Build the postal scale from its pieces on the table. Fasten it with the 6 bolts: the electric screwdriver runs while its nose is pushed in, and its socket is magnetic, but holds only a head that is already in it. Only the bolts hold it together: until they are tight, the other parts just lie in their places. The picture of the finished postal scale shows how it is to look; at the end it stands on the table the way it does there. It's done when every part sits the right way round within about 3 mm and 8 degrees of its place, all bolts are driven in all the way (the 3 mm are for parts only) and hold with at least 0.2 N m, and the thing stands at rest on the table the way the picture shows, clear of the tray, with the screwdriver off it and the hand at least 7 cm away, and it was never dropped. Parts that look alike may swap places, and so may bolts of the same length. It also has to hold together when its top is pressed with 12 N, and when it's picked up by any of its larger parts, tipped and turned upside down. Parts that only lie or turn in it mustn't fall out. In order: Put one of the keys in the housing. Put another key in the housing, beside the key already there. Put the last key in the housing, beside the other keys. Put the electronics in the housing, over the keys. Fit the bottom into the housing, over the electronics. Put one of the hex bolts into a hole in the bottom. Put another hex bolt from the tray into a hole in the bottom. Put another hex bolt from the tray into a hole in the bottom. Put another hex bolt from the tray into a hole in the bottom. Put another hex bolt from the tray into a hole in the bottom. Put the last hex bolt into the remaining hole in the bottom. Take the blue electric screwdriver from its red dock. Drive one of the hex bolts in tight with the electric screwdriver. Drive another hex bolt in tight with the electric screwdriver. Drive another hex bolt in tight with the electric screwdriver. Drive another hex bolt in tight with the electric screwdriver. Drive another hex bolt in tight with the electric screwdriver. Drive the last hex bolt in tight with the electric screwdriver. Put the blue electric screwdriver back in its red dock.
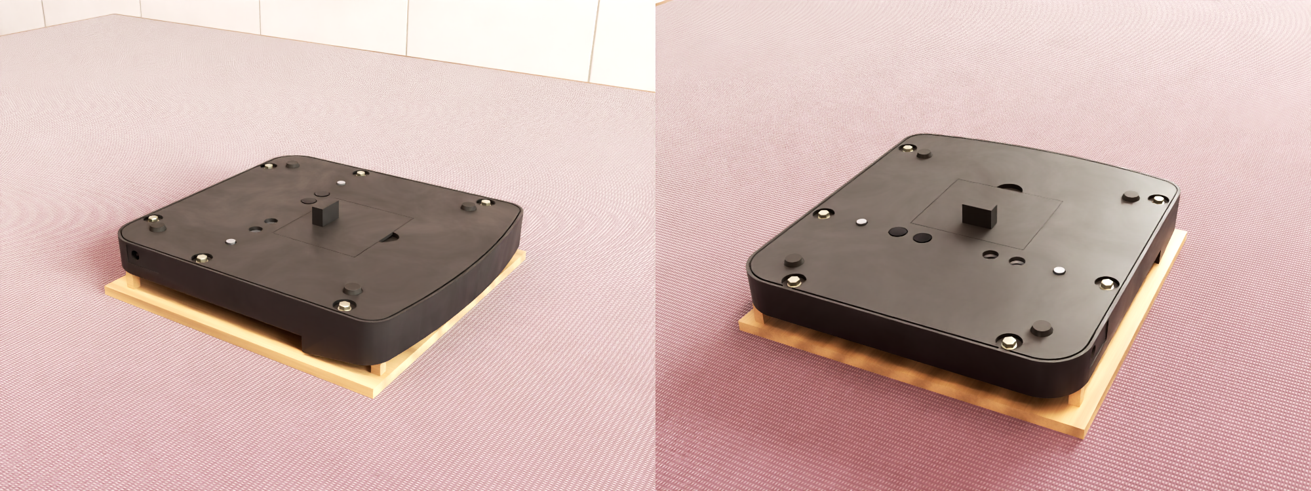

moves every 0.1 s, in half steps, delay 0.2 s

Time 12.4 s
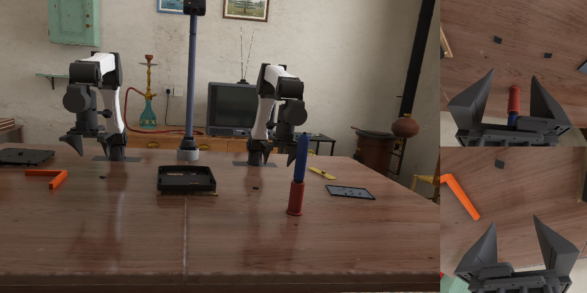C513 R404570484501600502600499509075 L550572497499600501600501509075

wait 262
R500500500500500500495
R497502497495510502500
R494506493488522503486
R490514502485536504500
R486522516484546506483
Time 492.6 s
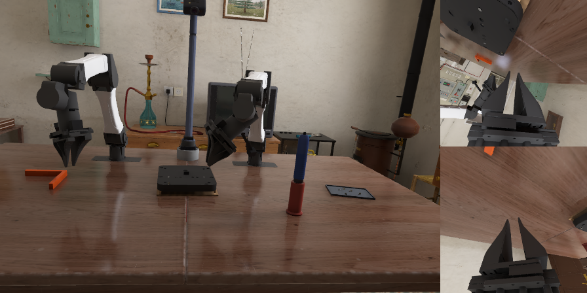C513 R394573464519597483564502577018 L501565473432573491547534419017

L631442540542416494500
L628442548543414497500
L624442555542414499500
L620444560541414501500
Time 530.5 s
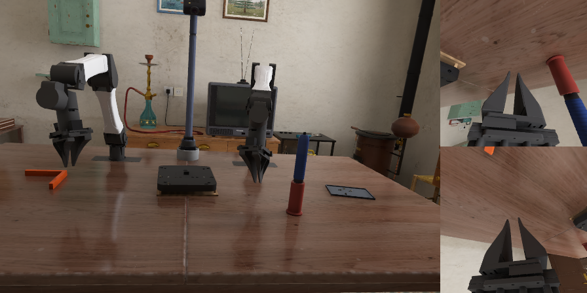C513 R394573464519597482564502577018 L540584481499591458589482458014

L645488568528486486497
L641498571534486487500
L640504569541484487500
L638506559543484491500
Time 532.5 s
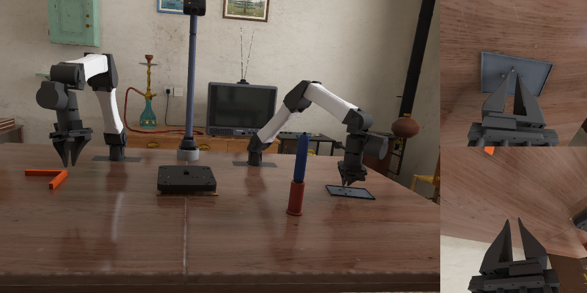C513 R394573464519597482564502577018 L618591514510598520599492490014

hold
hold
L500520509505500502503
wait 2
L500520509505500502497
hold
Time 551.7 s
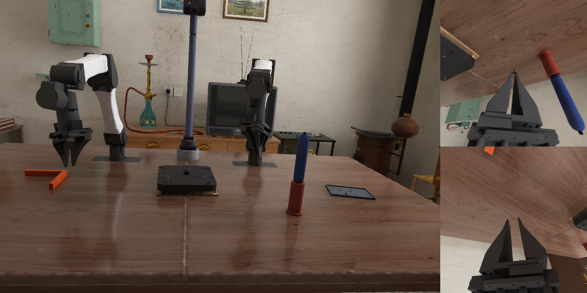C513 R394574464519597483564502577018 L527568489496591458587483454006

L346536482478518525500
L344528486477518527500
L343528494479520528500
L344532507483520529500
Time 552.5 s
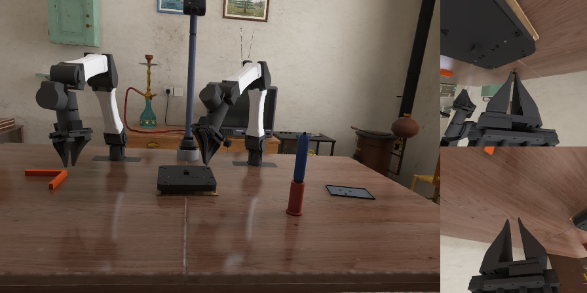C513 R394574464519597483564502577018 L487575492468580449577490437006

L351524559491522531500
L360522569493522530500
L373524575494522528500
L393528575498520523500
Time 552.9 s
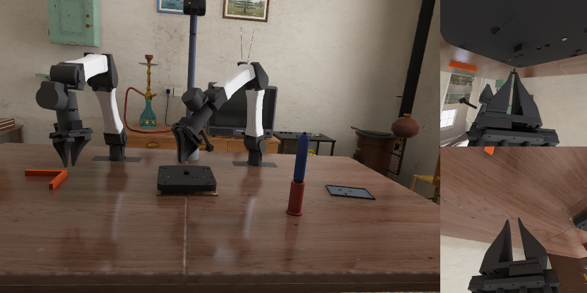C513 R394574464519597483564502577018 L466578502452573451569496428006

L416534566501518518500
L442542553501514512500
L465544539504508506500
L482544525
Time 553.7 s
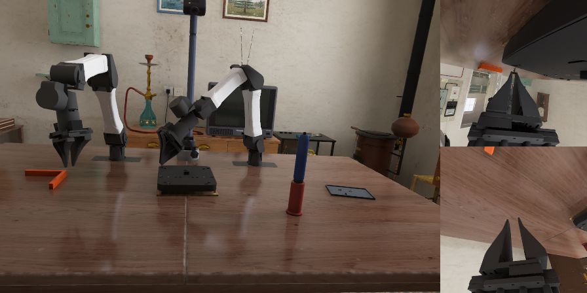C513 R394574464519597483564502577018 L451585515440568457560502420006

hold
hold
hold
hold
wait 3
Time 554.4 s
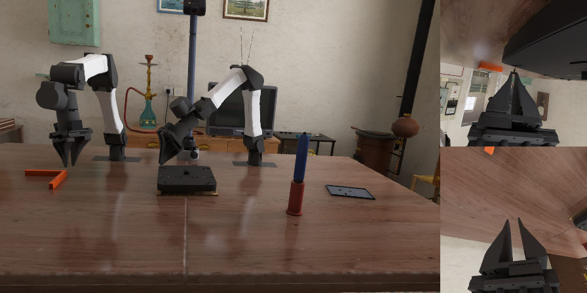C513 R394574463519597483564501577018 L451585515439567457560502420006

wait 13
L500520509505500498500
L505524509506498496500
L507524505508496497500
L499518502507496499500
L495514498504496500500
L492512499
L491512496
hold
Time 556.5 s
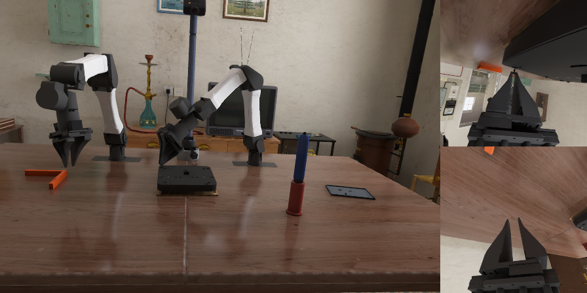C513 R394574463519597483564501577018 L451586515440568457561504421006

L490506493502498501500
L492508494
L493512497503500499500
L504520502503500497500
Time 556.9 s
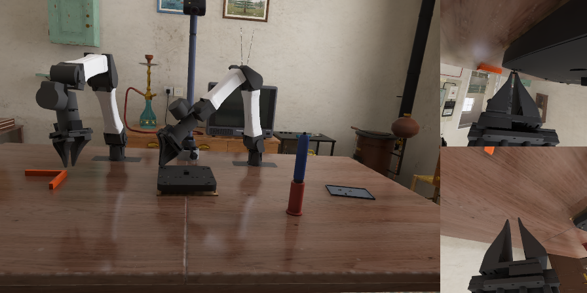C513 R394574463519597483564501577018 L451587515441568457561504421006

L508526506503502493500
L510528507
hold
hold
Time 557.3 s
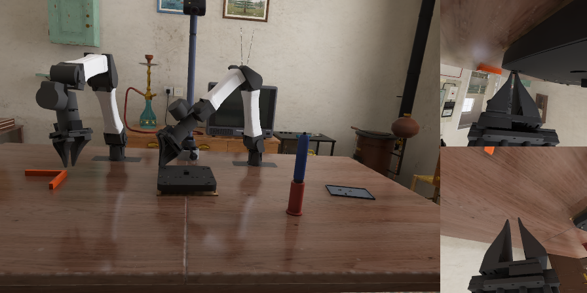C513 R394574463519597483564501577018 L451587515441568457561503421006

hold
hold
hold
hold
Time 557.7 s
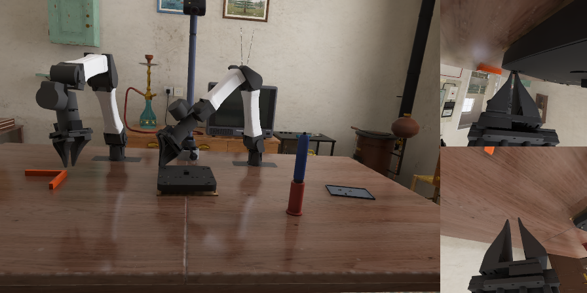C513 R394574463519597483564501577018 L451587515441568457561503421006

hold
hold
hold
hold
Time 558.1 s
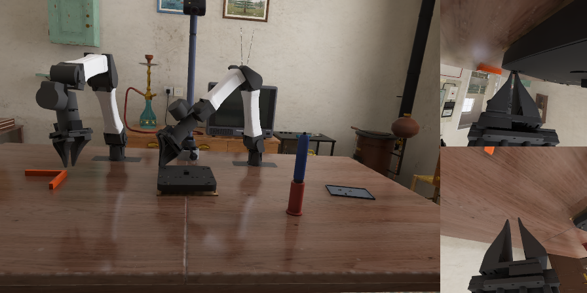C513 R394574463519597483564501577018 L451587515441568457561503421006

hold
hold
hold
hold
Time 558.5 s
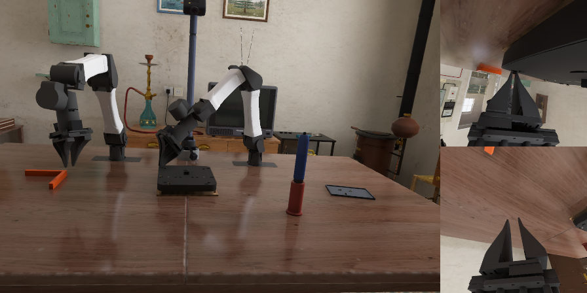C513 R394574463519597483564501577018 L451587515441568457561503421006

hold
hold
hold
hold
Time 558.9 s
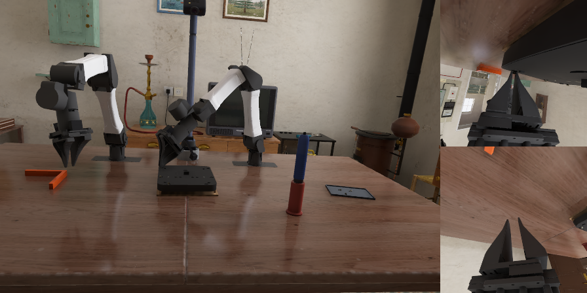C513 R394574463519597483564501577018 L451587515441568457561503421006

hold
hold
hold
hold
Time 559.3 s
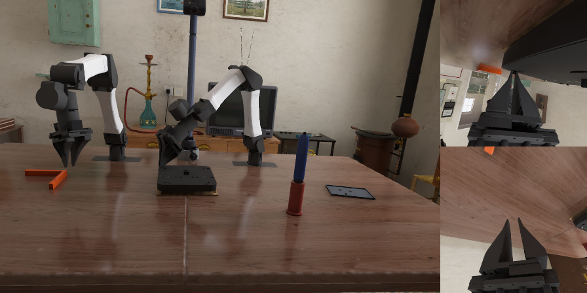C513 R394574463519597483564501577018 L451587515441568457561503421006

L507518505502500496500
L500502500500500500500
L499496497499500502508
L499494497
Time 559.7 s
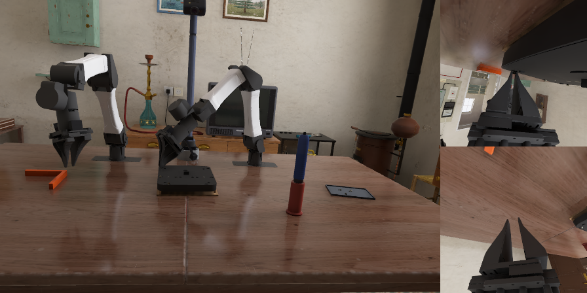C513 R394574463519597483564501577018 L451587515441568457561503421006

hold
hold
hold
hold
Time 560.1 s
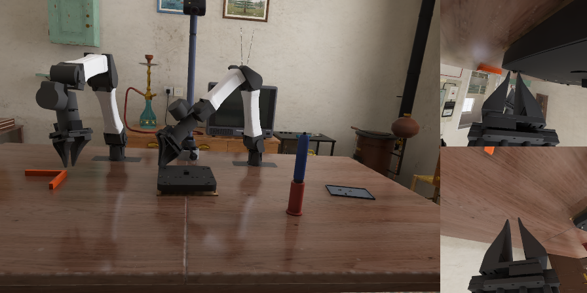C513 R394574463519597483564501577018 L451587515441568457561504421014

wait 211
L500494500
L504484506502500501500
L510474511504498500500
L523464512507496499500
L537452505512490499500
L549442489513482499500
L565442467517472501500
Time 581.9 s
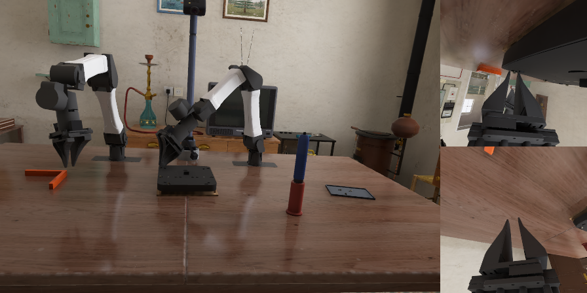C513 R394574463519597483564501577018 L453586516442570458562504422014

L585450446519460502500
L603462436524452500500
L618474436529446500500
L627480440530444500500
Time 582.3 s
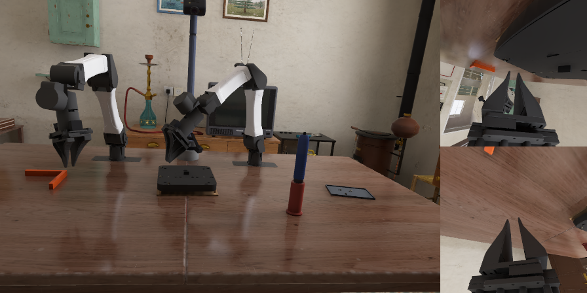C513 R394574463519597483564501577018 L462580510447572455571508430014

L635480448532442501500
L637478458531440503503
L637474467531440505500
L638472474532438507497
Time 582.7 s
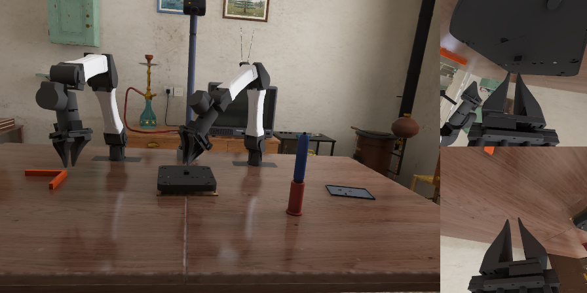C513 R394574463519597483564501577018 L481579499462579452588514455014

L639472483531436509500
L640472490531436509500
L639470498530434511500
L637470506532434512500
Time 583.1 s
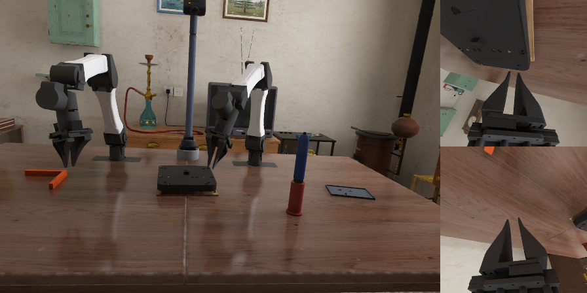C513 R394574463519597483564501577018 L502578492476585454597520486014

L637474512534432513500
L635480516536430514503
L631486516535428515500
L630494514534426517497
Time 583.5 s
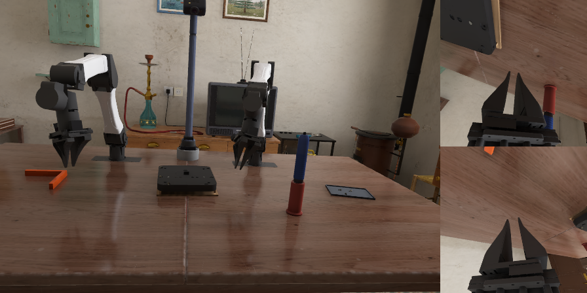C513 R394574463519597483564501577018 L524575490488590459595523522014

L628504508535426520500
L629508505532426521500
L632510499530426520500
L635512501528428521500
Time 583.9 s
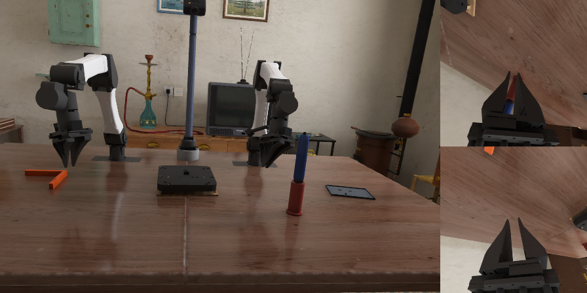C513 R394574463519597483564501577018 L545574490495595468579523557014

L635516507528428521500
L632520513527430523503
L629522520526430525500
L626522527524430524497
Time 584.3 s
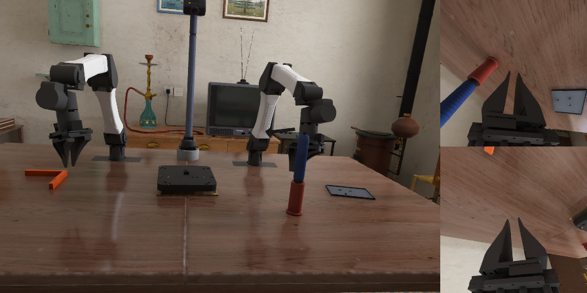C513 R394574463519597483564501577018 L570576489497598479548520585017

L624522535522430525500
L623522543522432525500
L621526553522432525500
L620530560520432524500
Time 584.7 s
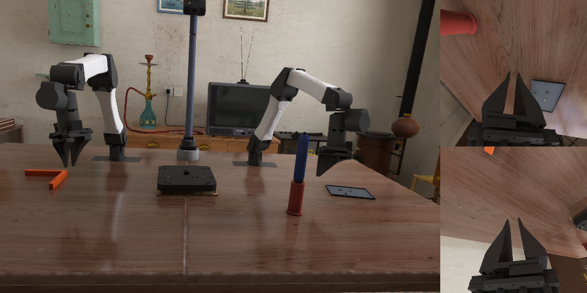C513 R394574463519597483564501577018 L589578491495599486519515597014

L617534567516434523500
L614536568513438521503
L609542559508446517500
L592550549505454513497
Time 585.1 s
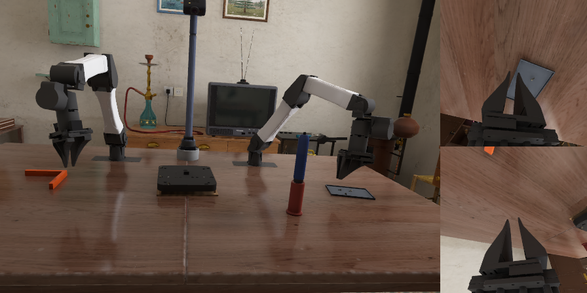C513 R394574463519597483564501577018 L609582500491599491486508599016

L557558538505468513500
L526560531505478513500
L505552518505486513500
L494542508
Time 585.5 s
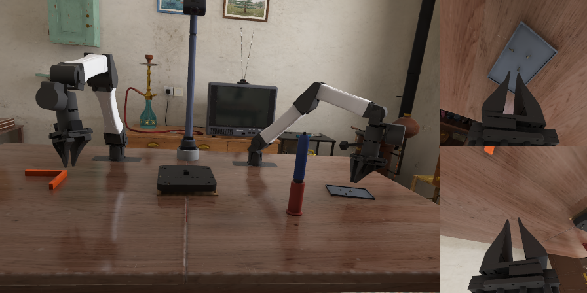C513 R394574463519597483564501577018 L623588508488599492465503594014

hold
L491528500501496507503
hold
L496520498499498506497
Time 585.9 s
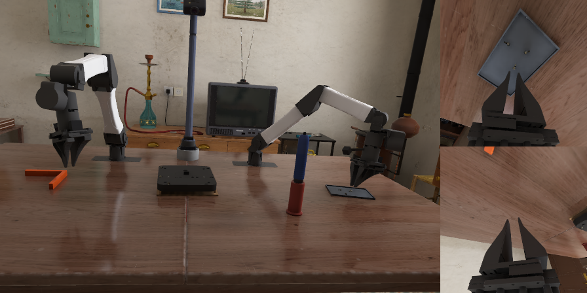C513 R394574463519597483564501577018 L623592510485599493462501592014

hold
hold
hold
hold
